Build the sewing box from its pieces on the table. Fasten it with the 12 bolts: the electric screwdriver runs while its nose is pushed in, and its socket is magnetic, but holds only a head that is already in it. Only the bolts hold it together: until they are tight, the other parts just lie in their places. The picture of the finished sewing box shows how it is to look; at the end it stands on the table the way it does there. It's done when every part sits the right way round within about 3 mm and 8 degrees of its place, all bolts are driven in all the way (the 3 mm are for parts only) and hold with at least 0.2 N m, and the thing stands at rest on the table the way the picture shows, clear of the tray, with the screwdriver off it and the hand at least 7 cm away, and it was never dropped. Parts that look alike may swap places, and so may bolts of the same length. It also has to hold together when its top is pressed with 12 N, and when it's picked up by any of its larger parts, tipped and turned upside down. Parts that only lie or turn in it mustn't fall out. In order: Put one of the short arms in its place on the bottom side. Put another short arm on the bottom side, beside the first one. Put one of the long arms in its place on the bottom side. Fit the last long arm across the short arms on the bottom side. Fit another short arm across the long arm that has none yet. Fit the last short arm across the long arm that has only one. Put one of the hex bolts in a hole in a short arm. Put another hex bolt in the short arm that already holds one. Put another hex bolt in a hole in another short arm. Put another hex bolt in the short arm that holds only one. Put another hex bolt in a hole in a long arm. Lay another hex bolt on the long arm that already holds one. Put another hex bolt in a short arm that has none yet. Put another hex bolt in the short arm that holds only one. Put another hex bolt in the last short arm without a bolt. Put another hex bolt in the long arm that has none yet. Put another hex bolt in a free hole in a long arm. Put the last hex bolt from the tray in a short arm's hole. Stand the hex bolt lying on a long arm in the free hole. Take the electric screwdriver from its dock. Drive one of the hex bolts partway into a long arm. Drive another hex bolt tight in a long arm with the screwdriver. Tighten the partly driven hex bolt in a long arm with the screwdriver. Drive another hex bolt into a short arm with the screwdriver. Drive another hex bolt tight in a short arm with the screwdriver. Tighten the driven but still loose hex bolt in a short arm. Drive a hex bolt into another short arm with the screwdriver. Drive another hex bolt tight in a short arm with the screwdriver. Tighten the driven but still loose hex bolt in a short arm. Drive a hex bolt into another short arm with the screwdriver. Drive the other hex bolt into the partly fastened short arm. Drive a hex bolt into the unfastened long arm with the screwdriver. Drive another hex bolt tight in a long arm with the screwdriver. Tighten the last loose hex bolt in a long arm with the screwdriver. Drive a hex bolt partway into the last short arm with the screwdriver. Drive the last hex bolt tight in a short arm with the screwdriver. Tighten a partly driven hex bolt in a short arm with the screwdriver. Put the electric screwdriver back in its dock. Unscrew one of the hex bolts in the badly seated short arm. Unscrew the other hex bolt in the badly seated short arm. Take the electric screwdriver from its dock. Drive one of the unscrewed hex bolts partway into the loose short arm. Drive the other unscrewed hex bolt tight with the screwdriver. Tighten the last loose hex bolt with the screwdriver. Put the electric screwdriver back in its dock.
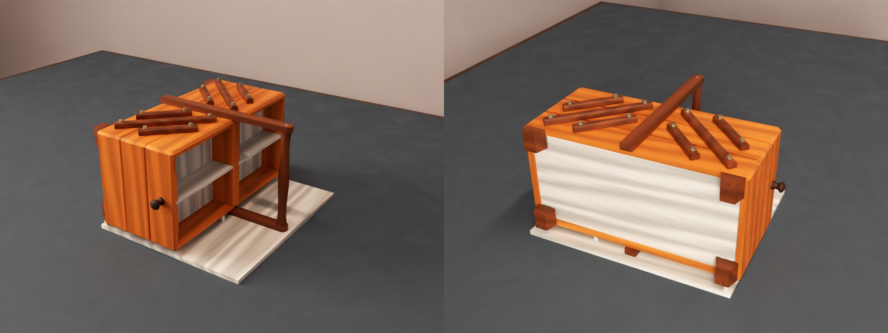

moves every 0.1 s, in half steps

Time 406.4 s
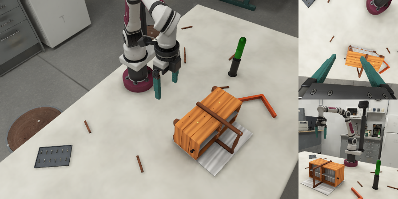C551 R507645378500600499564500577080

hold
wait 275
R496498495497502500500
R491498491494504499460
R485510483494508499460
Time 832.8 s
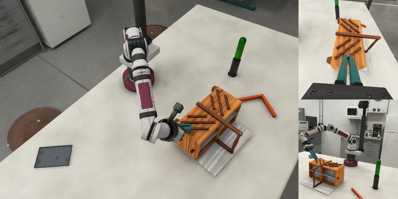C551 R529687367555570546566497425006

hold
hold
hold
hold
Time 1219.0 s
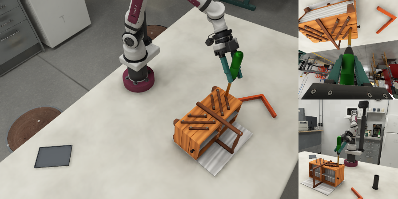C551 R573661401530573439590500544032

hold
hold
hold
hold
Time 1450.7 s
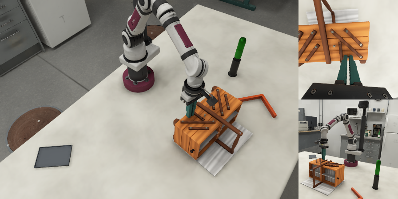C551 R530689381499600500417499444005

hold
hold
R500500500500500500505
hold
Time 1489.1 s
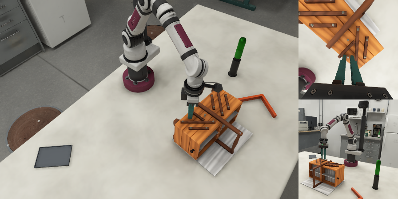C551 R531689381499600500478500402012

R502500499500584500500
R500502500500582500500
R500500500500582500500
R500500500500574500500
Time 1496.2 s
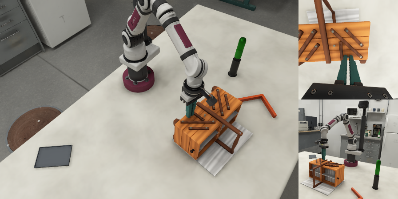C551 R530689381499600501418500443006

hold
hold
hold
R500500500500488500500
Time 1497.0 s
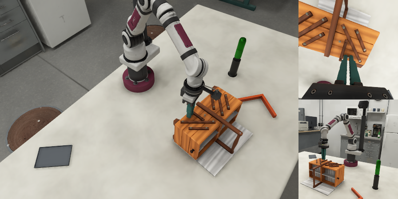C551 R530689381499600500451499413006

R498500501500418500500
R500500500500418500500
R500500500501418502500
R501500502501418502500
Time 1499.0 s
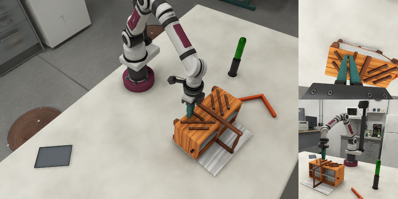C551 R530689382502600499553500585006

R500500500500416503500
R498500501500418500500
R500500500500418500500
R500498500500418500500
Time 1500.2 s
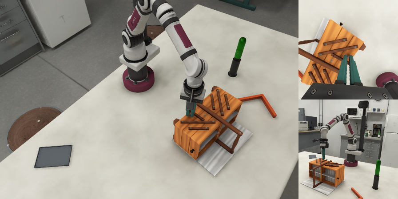C551 R530689381500600501404500527006

R499500498500462500500
hold
hold
hold
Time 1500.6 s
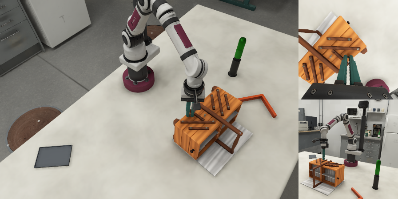C551 R530689381500600501400500510006

R500500497498500501515
R500500497498500501506
hold
R500500500
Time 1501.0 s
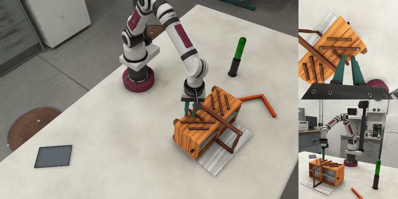C551 R530689381500600501400500510012

hold
hold
hold
hold
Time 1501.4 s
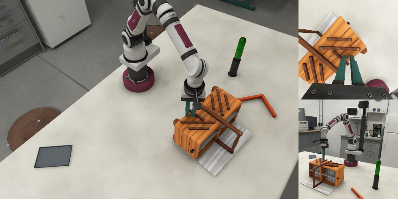C551 R530689381500600501400500510012

hold
hold
R500500500500516500500
R500500500500548500500
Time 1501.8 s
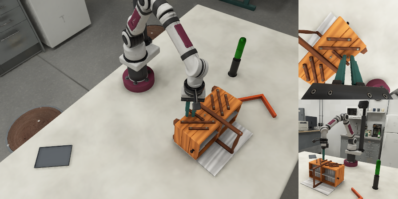C551 R530689381500600501401500511012

R500500500500574500500
R500500500500582500500
R500500500500584500500
R500500500500584500500
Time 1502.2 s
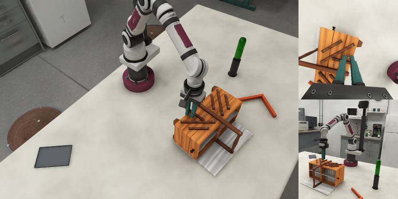C551 R530689381500600501425500566012

R500500500500582500500
R500498500500582500500
R500498500500584500500
R500500500500584500500
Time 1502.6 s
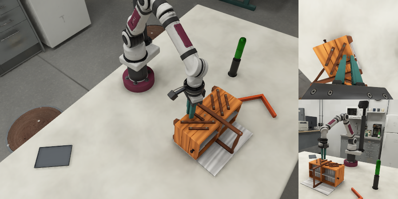C551 R530689382501600500477500597012

R500500500502582499500
R500500500502582499500
R498500501500584500500
R500500503500584500500
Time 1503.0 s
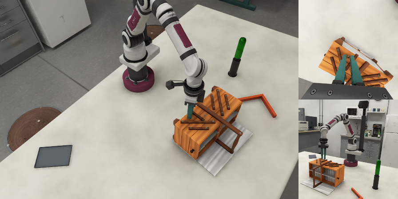C551 R530689382501600499538500592012

R501500502500582500500
R502500499500582500500
R502500499500582500500
R500500500502584499500
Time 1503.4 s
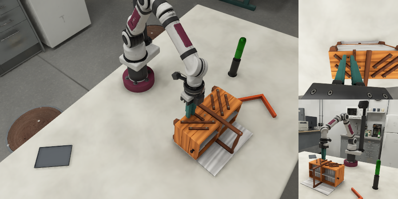C551 R530689382501600498585500553012

R500500500502584499500
R499500498500584500500
R500500500500582500500
R500500500500582500500
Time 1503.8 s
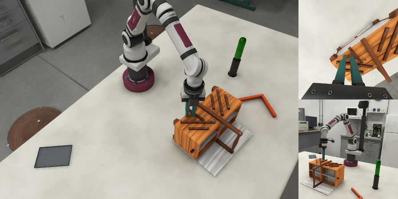C551 R531689382500600498600500494012

R500500500500584500500
R500500500502584499500
R500500500502582499500
R498500501500582500500
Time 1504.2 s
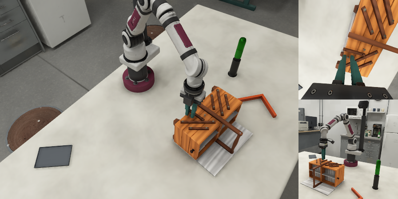C551 R531689382500600499578500437012

R498500501500582500500
R500500500500584500500
R500500500500584500500
R500500500500582500500
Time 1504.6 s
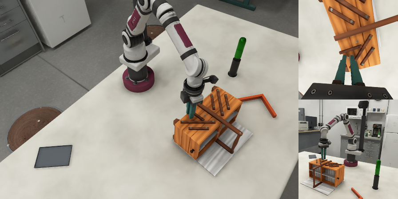C551 R531689381499600499526499404012

R500500500500582500500
R500500500500584500500
R500500500500582500500
R500500500500582500500
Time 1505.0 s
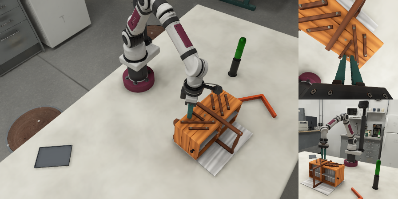C551 R531689381499600500473499404012

R500500500500582500500
R500500500500584500500
R500500500500568500500
R500500500500536500500
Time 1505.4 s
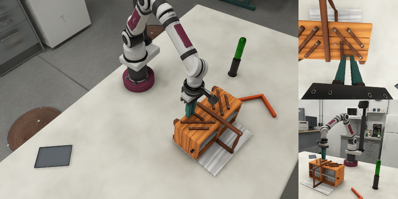C551 R530689381499600501420500440012

hold
hold
hold
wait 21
R500502500
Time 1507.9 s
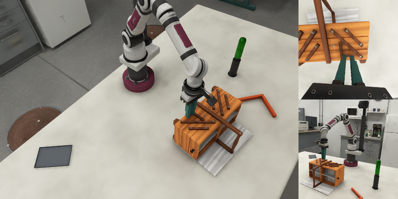C551 R530689381499600501417500444012

hold
hold
hold
hold
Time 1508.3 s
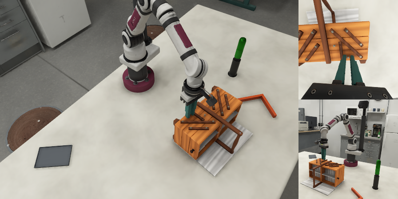C551 R530689381499600501417500444012

hold
hold
hold
hold
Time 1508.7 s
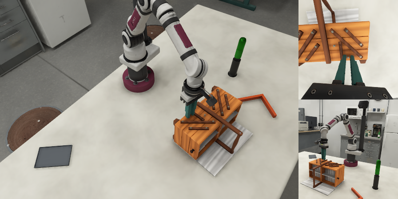C551 R530689381499600501417500444012

hold
hold
hold
hold
hold
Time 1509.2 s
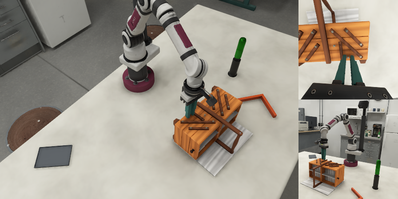C551 R530689381499600501417500444012

hold
R502500499500500500494
hold
R500500500
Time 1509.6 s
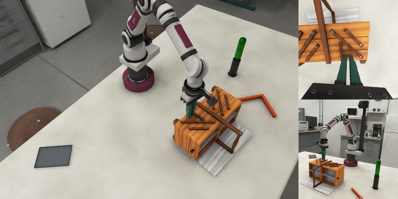C551 R530689381499600501417500443006

R500500500500500500497
hold
hold
R500500500500500500504
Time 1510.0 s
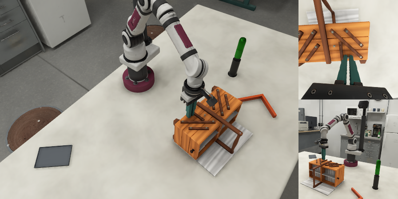C551 R530689381499600501417500443006

hold
hold
hold
hold
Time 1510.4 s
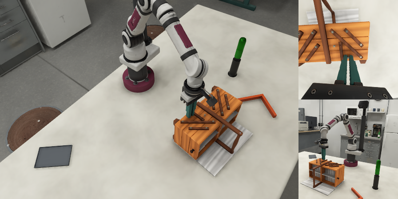C551 R530689381499600501417500443006

hold
hold
hold
hold
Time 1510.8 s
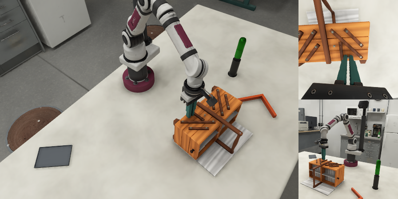C551 R530689381499600501417500443006

hold
hold
R500500500500484500500
R500500500500452500500
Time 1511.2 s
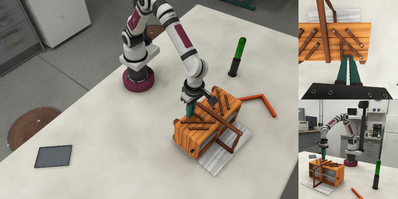C551 R530689381499600501423500436006

R500500500500428500500
R500500500500418500500
R500500500500416500500
R500500500499416498500
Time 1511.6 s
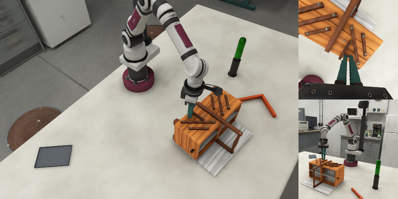C551 R531689381499600500466500406006

R500500500499418498500
R500500500500418500500
R499500498498416501500
R500500500500416500500
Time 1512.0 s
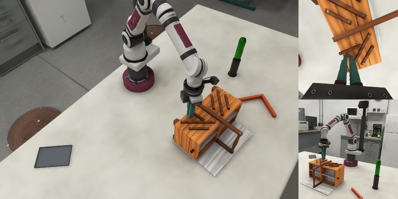C551 R531689382499600499534499406006

R500500500500416500500
R500500500498418501500
R500500500498418501500
R500500500500416500500
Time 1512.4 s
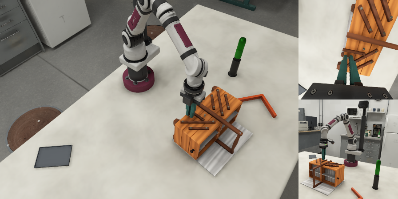C551 R531689382499600498578499437006

R502502499500416500500
R500502497500418500500
R500502497500418500500
R502502499500416500500
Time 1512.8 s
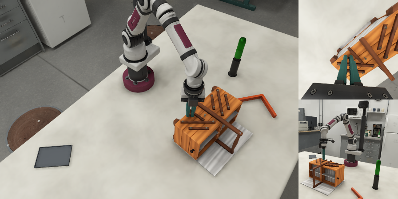C551 R531689382500600499600500502006

R502500499497416500500
R502500499497416500500
R502500499500418500500
R502502499500416500500
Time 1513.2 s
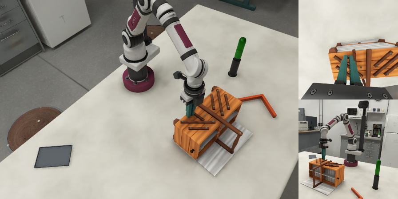C551 R530689382500600500580500560006

R502502499499416498500
R502502499499418498500
R502500499499418498500
R503500498499416498500
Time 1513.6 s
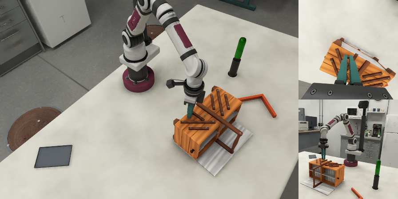C551 R530689382501600500538500592006

R503500498499416498500
R503500498497416500500
R504500499497416500500
R503500500499418498500
